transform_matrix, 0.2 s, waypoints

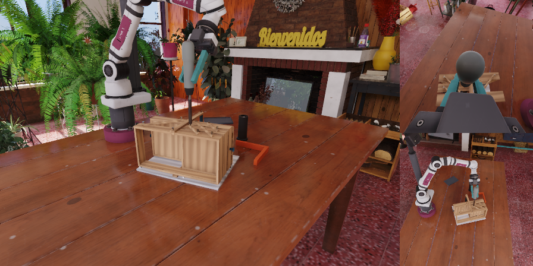R 445 0 299, 17 -61 -77, -97 -26 -1, 29. Camera 954 -446 395, -67 65 -36, 69 72 -1
matrix: 0.194 -0.966 0.168 0.445 -0.746 -0.257 -0.614 0.000 0.637 -0.006 -0.771 0.299; gripper: 0.029

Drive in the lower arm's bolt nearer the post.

matrix: 0.196 -0.967 0.166 0.445 -0.745 -0.257 -0.616 0.000 0.638 -0.003 -0.770 0.299; gripper: 0.000
